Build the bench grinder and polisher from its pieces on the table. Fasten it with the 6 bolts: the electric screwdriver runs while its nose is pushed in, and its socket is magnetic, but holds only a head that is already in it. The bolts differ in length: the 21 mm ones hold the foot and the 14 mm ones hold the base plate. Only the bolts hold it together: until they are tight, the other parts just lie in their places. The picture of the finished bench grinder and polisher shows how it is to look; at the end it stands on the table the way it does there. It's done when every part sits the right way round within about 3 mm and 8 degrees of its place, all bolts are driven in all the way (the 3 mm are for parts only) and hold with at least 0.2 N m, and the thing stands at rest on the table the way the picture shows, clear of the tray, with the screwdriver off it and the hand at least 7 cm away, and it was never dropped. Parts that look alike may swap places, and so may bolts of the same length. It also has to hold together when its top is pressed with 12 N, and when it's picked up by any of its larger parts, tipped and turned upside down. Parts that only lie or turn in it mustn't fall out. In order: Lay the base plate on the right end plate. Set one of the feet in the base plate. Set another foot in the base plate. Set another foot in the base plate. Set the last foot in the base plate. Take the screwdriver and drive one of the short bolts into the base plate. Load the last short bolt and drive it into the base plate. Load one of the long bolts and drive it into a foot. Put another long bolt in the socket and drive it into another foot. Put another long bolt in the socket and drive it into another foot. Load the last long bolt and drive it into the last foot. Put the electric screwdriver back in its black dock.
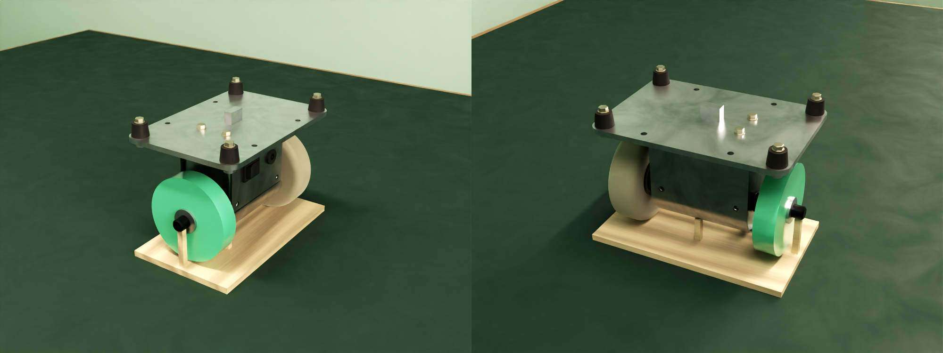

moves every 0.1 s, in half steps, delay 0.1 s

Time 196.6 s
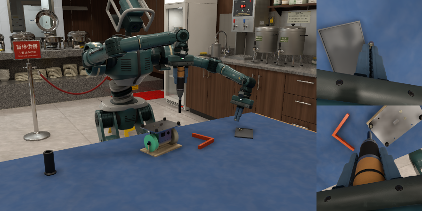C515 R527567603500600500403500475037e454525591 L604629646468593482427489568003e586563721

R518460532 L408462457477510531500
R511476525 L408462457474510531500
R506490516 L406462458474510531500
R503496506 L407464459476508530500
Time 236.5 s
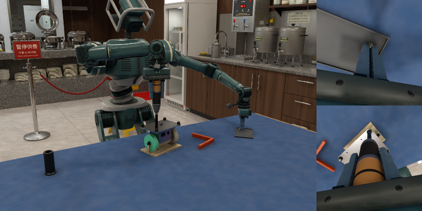C515 R498579574500600500403500474036e424532577 L620648661500600500514500599003e583572724

hold
hold
hold
hold
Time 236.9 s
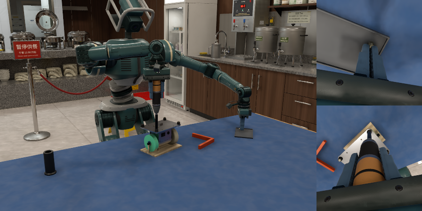C515 R498580574500600500403500474036e424533577 L620648662500600500514500599003e583572724

hold
R499512499
hold
hold
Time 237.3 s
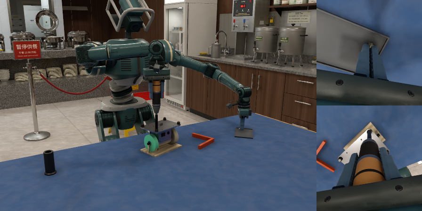C515 R498580574500600500403500474036e424533577 L620648662500600500514500599003e583572724

hold
hold
hold
R500510500
